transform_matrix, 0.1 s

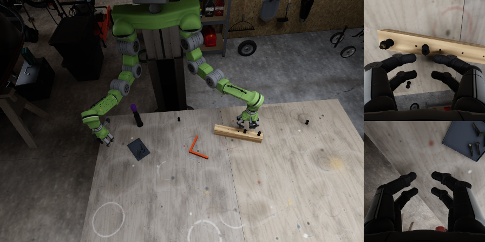R 560 -370 137, 0 -1 -100, 50 87 -1, 28, tips 18 -22 147, 18 22 147, -18 22 147, -18 -22 147. L 496 509 110, -1 -1 -100, -17 -99 1, 28, tips 18 22 130, 18 -22 131, -18 -22 131, -18 22 131. Base. Camera 1276 146 1286, -59 -3 -81, 4 100 -7
right matrix: -0.868 0.497 -0.004 0.560 0.497 0.868 -0.006 -0.370 0.000 -0.007 -1.000 0.137; gripper: 0.028; thumb: 0.018 -0.022 0.147; index: 0.018 0.022 0.147; middle: -0.018 0.022 0.147; ring: -0.018 -0.022 0.147
left matrix: 0.985 -0.170 -0.006 0.496 -0.170 -0.985 -0.014 0.509 -0.004 0.014 -1.000 0.110; gripper: 0.028; thumb: 0.018 0.022 0.130; index: 0.018 -0.022 0.131; middle: -0.018 -0.022 0.131; ring: -0.018 0.022 0.131
base: 0.000 0.000 0.000

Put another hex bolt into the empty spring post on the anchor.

right matrix: -0.868 0.497 -0.003 0.560 0.497 0.868 -0.005 -0.370 0.000 -0.006 -1.000 0.137; thumb: 0.018 -0.022 0.146
left matrix: 0.985 -0.170 -0.011 0.495 -0.170 -0.985 -0.018 0.509 -0.008 0.020 -1.000 0.135; index: 0.018 -0.021 0.131
